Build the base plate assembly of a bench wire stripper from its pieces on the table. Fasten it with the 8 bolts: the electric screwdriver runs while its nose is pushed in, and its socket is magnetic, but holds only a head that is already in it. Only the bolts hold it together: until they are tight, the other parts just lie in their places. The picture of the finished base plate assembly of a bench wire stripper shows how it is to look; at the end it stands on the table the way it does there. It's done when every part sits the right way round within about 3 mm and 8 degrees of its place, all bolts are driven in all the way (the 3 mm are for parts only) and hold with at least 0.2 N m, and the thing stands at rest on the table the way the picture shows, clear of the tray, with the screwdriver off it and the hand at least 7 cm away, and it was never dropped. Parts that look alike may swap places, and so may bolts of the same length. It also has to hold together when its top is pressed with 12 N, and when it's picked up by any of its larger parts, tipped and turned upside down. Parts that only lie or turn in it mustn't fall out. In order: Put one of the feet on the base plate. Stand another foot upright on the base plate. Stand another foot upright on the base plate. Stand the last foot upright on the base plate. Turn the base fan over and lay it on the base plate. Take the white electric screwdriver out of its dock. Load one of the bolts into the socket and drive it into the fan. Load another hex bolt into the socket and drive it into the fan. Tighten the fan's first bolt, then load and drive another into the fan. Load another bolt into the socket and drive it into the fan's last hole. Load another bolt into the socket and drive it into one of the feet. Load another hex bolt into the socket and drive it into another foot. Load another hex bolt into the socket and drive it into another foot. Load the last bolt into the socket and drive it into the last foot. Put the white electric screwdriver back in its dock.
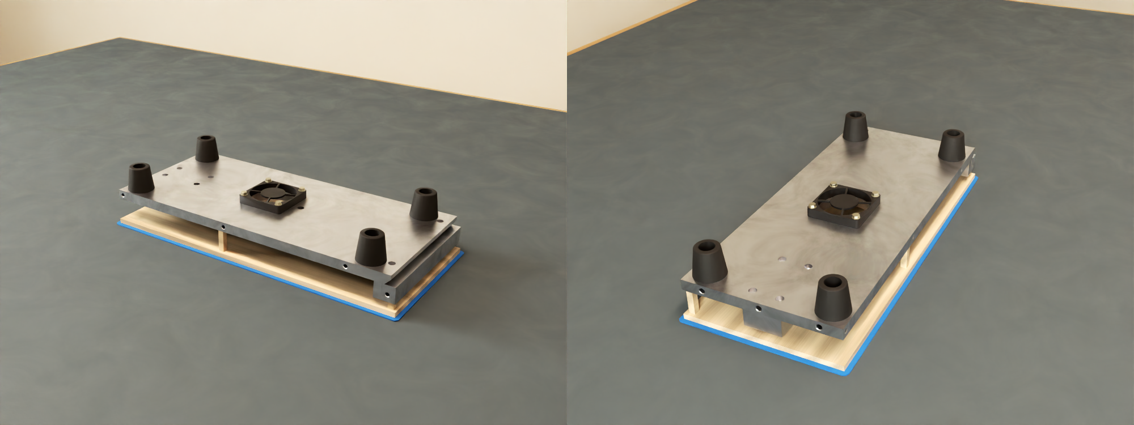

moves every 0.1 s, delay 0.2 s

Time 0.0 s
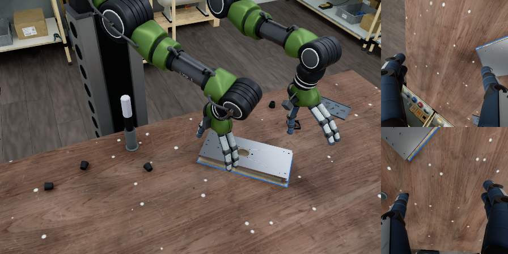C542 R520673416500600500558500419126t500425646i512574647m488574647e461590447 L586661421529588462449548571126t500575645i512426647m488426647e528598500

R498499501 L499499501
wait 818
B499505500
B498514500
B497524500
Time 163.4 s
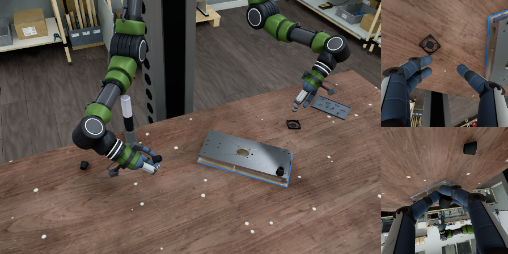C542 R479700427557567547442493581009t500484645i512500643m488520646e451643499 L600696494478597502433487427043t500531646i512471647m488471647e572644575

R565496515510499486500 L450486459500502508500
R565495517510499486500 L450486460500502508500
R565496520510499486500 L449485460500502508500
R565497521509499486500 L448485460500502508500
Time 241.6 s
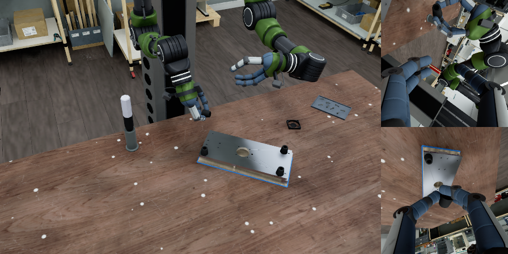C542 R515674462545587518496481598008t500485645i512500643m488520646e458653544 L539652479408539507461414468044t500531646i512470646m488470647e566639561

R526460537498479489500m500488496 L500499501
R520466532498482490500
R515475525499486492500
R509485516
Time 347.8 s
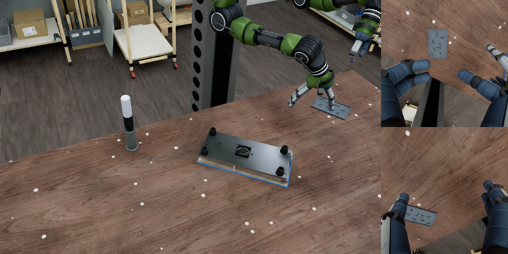C542 R614695496500600501401500516126t500425646i512574646m488574646e534641558 L653663525500600500438500422043t500530630i512470630m488470631e624637609

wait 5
R498499501t500503500i500496500m500496500 L500501501t500496500i500503500m500504500
R487496499500503500500t500512500i500487500m500488500 L501510502501496500500t500488500i500512500m500512500
R473493497500507500500t500512500i500488500m500488500 L503522502502491499500t500488500m500512500
R456489495500512500500t500511500i500489500m500488500 L505537503504485498500t500488500i500512500m500512500
R443487494500515500500t500511500i500488500m500488500 L507549504505481498500t500498499i500501499m500501499
R436486493500517500500t500511500i500488500m500488500 L508556505506478498500t500496498i500503499m500503499
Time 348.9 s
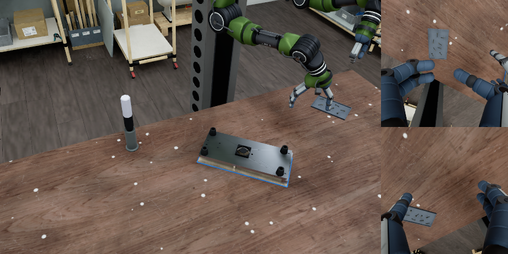C542 R609694495500600501402500520108t500436646i512562647m488562647e530642561 L654667525500600502442501418022t500519630i512480631m488481631e623638611

R435487493500517500500t500510500i500488500m500488500 L509558505506477498500t500495497i500504498m500504498
R435487493500518501500t500510500i500488500m500488500 L509559505506477497500i500505499
R435487492500518501500t500511500i500488500m500488500 L509560506505477497500
R434487491500518501500t500511500i500488500m500488500 L510561507505477497500t500498500m500502500
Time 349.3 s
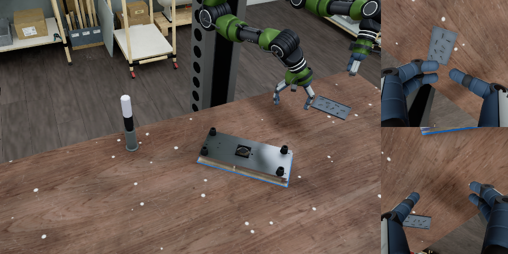C542 R589690492501600501408501538082t500449646i512548647m488547647e521643570 L657685527500600509464509407011t500514627i512485629m488485630e621639613

R433487491500517501500t500511500i500488500m500488500 L510561507505477497500i500501500m500502500
R432487492500517501500t500511500i500495500m500495500 L509560506506477497500t500498500i500501500m500502500
R433486492500518501500t500505500i500495500m500495500 L508557505505478497500i500502500m500502500
R434485492500518501500i500499500m500499500 L505548503504484498500t500503503i500500502m500499502
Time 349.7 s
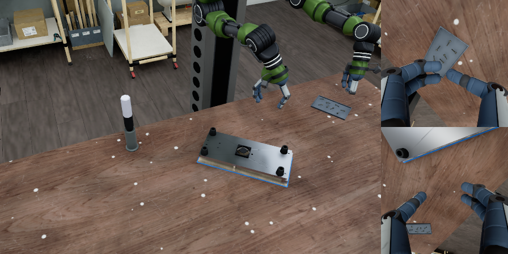C542 R567685489501600501417500556054t500462646i512534647m488533647e517643577 L660706529499599516491516402006t500511627i512487629m488488629e622638612

R434484492500518501500t500504499i500496500m500496500 L503536502502490498500
R434485492500517501500t500508498i500493499m500493499 L501522501t500503502
R433485492500517501500t500508498i500493499m500493499
R433486492500518502500t500499500i500501500m500501500
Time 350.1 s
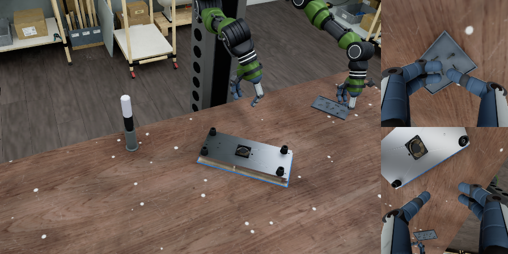C542 R545680485501600501431500572045t500468646i512530647m488530647e518642581 L662722529498598521508521403008t500513629i512488631m488488631e624637608

R434487491500518502500
R434487490500518501500
R433487491500517501500
R433486492500518501500
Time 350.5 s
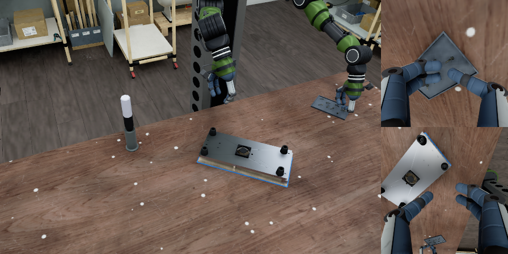C542 R525677482501600501445500583041t500470645i512528646m488528646e520642580 L662723529498598521509521403009t500513630i512488631m488488631e624637608

R433484492500518501500
R433484492500518501500
R432485491500517501500
R433485491500517501500
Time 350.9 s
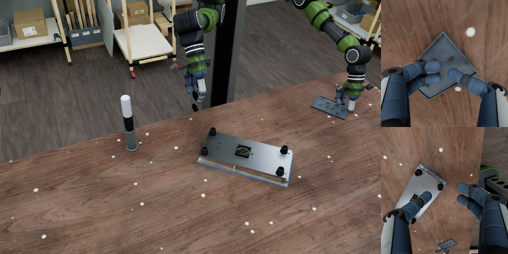C542 R501671479501600500466500594044t500469645i512530647m488530647e520643572 L662723529498598521509521403009t500513630i512488631m488488631e624637608

R434485491500518501500
R434485492500518501500
R434486492500518501500
R434485493500517501500
